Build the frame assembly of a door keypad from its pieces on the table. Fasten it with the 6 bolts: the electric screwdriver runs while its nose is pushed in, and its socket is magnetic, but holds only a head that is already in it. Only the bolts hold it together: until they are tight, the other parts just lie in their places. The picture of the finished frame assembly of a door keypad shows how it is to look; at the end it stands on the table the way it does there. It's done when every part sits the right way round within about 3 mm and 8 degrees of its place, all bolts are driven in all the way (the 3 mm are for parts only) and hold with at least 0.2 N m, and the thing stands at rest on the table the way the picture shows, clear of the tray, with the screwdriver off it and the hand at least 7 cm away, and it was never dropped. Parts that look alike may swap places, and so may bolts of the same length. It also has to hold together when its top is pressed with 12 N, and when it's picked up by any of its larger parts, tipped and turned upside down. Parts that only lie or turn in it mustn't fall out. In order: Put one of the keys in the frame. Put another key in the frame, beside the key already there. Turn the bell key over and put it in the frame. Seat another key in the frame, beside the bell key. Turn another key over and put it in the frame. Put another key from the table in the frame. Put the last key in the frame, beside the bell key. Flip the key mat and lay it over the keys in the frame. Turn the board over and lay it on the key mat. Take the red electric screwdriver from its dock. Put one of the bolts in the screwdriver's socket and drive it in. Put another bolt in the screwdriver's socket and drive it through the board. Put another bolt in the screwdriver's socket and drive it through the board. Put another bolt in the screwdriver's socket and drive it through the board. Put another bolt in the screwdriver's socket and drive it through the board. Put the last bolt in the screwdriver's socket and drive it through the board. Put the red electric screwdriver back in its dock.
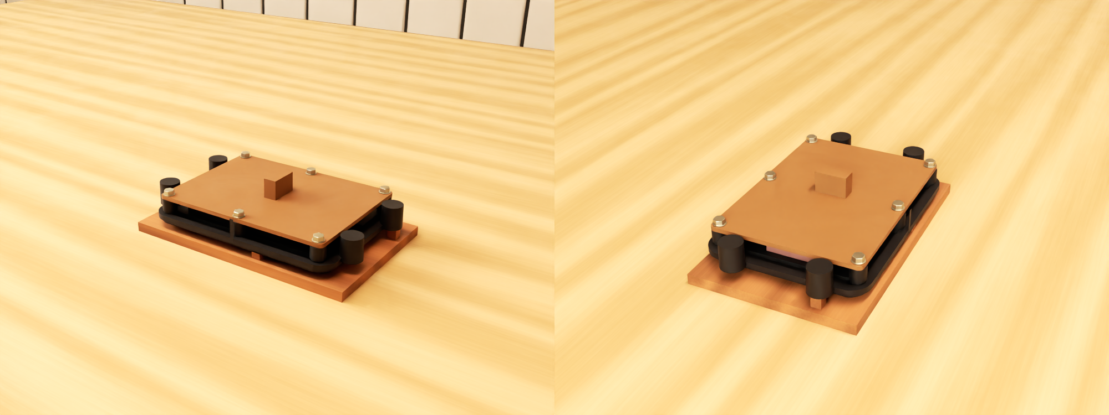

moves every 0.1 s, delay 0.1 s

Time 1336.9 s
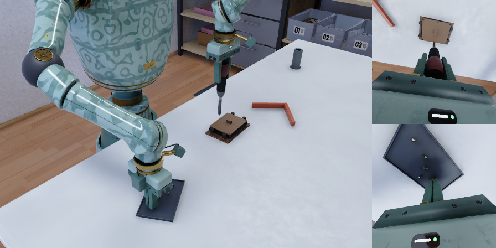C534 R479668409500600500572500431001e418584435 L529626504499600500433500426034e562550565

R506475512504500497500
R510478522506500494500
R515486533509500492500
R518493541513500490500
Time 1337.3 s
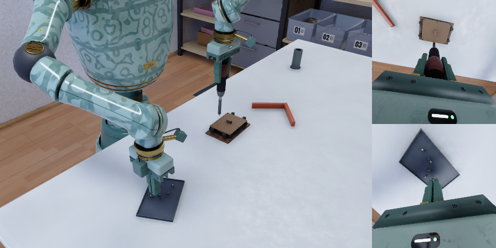C534 R481658413505600505572500431001e414580434 L529626504499600500433500426034e562550565

R521497546514499488500
R522498548514499487500
R522498548514499487500
R522497548515500487500
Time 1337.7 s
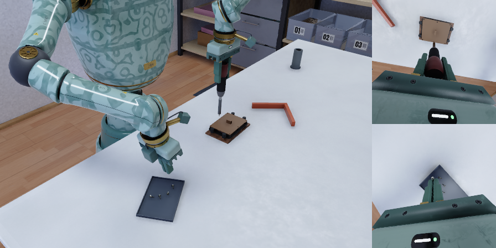C534 R489656429518596520573501431001e411584435 L529626504499600500433500426034e562550565

R522496548515500487500
R522496548514499487500
R523497549514499487500
R524497550514500486500
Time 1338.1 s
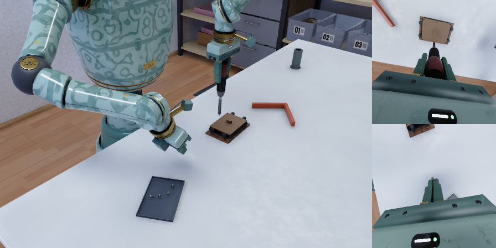C534 R499655452536583542574502432001e410591438 L529626504499600500433500426034e562550565

R524496549515500486500
R523497548514500487500
R523497547514500487500
R523497546513500487500
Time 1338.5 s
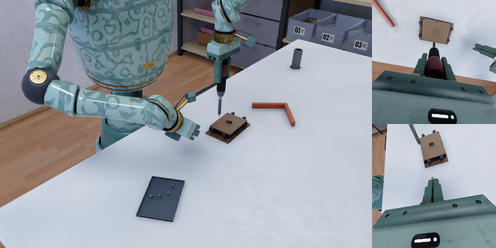C534 R508653470549567556574502433001e412601443 L529626504499600500433500426034e562550565

R522501543511500489500
R522506539508500492500
R521510532505500495500
R518513525
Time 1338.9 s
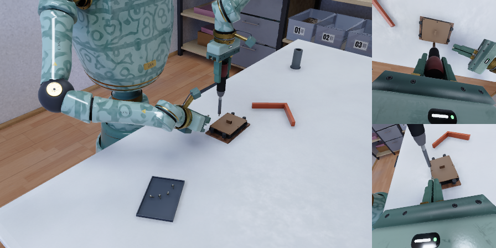C534 R519654490558546567575501434001e417612452 L529626504499600500433500426034e562550565

R513513517
R509511511
R504507506500500499500
R501504503
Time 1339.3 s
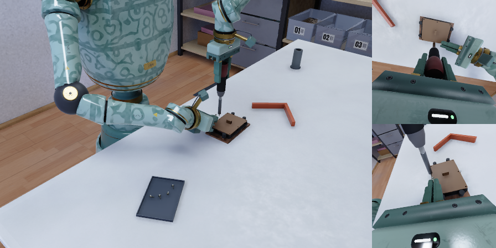C534 R525659498559544568575501434001e423616457 L529626504499600500433500426034e562550565

hold
R500500500
hold
hold
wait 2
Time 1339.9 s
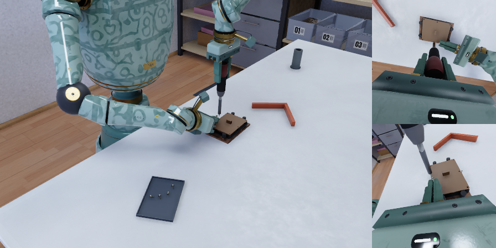C534 R526661499559543568575500434001e424617458 L529626504499600500433500426034e562550565

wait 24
R500500500
R500501500
R499502500
R499502501
R500501501
R500501500
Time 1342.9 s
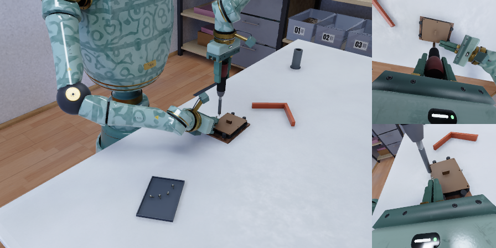C534 R526661499559543568575500434001e424617459 L529626504499600500433500426034e562550565

R500502500
hold
hold
hold
hold
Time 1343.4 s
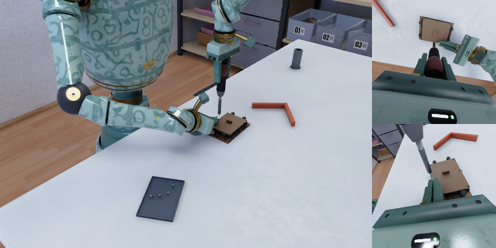C534 R526661499559543568575500434001e424617459 L529626504499600500433500426034e562550565

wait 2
R500501500
hold
L500500500
L500501500
R500500500 L500502500
L500502500
L500503501
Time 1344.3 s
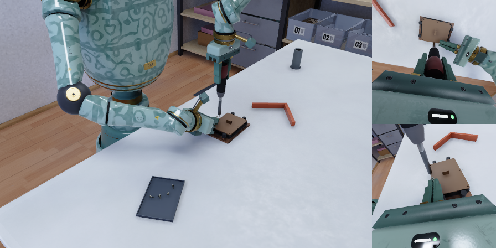C534 R526661499559543568575500434001e424617459 L529627504499600500433500426034e562551565

R499501500 L500504501
L500504500
L500503500
L500502501
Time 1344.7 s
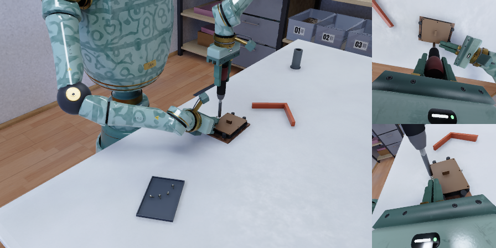C534 R526661499560543568575500434001e424617459 L529629504499600500433500426034e562552565

L500499500
L500499500
hold
hold
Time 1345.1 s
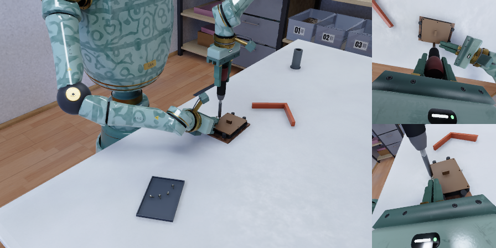C534 R526661499560543568575500434001e424617459 L529629504499600500433500426034e562552565

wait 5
L501499500
hold
L500500501
hold
hold
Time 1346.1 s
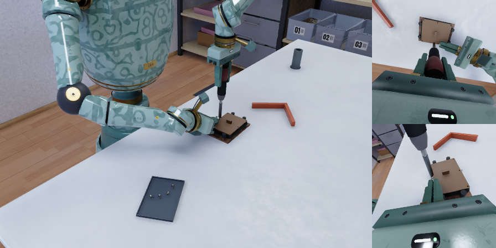C534 R526661499560543568575500434001e424617459 L529629504499600500433499426034e563552565

L499499501
L498500501
hold
L499500500
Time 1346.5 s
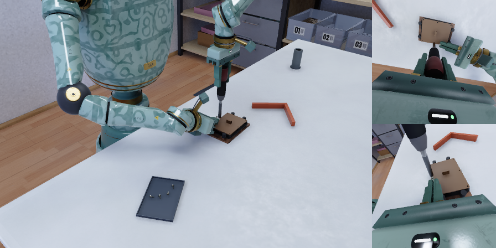C534 R526661499560543568575500434001e424617459 L529630505499600500433499426034e563553565

L499500499
L500500499
hold
L501499500
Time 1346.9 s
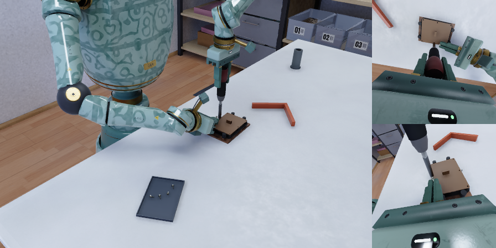C534 R526661499560543568575500434001e424617459 L529630504500600500433500426034e562553565

L500500501
hold
L499500501
hold
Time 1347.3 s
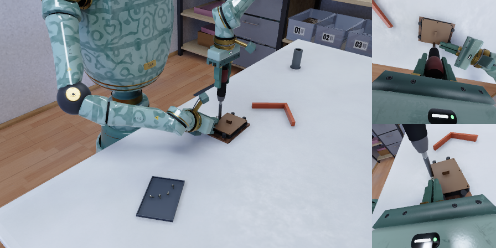C534 R526661499560543568575500434001e424617459 L529630504499600500433500426034e562553565

hold
hold
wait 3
Le502510502
L500501501
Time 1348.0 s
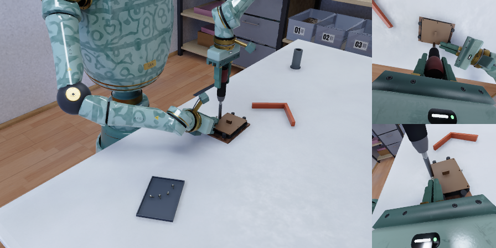C534 R526661499560543568575500434001e424617459 L529630504500600500433500426034e562553565

L500502501
R500500500 L500503501
L500504501
L500504500
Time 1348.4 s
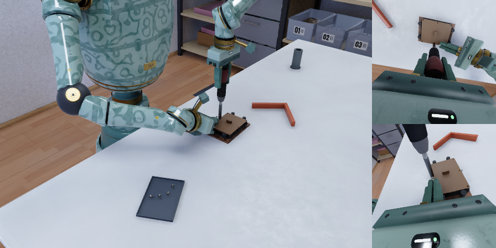C534 R526661499560543568575500434001e424618458 L529631504499600500433499426034e563556566

R500501500 L500504500
L499504501
hold
hold
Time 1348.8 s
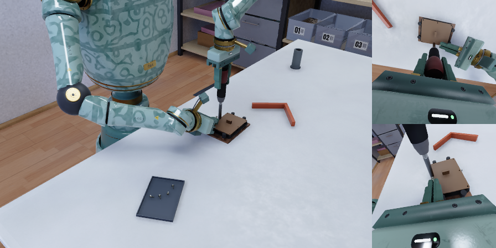C534 R526661499560543568575500434001e424618458 L529631504500600500433500426034e563556565

hold
L500504500
hold
hold
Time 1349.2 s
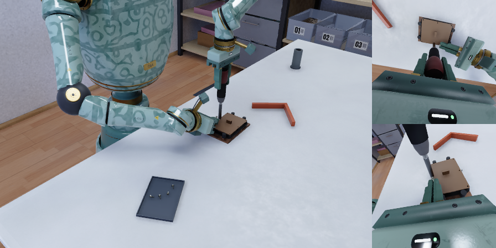C534 R526661499560543568575500434001e424618458 L529632504499600500433500426034e563556565

hold
hold
hold
L500504501
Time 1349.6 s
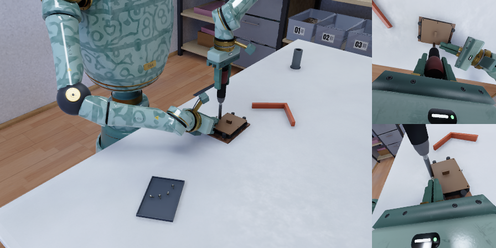C534 R526661499560543568575500434001e424618458 L529632504499600500433500426034e563556565

hold
hold
hold
hold
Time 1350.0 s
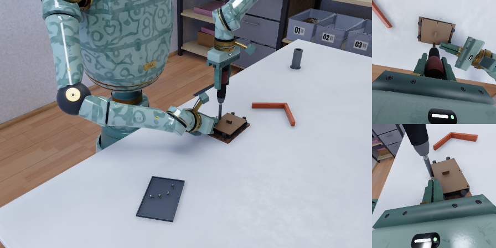C534 R526661499560543568575500434001e424618458 L529632504499600500433499426034e563557565

hold
L500504500
hold
hold
